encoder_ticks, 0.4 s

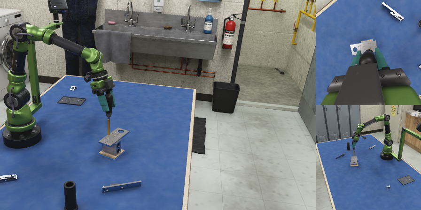R joints -2 6 -3 103 -24 61 7, 434 -29 243, 32 -12 -94, -34 -94 0, 40. Camera 770 -1210 832, -10 90 -42, 99 14 6
2026,2119,2017,3214,1770,2747,2122,40

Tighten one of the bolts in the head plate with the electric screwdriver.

2024,2121,2018,3239,1776,2716,2138,30
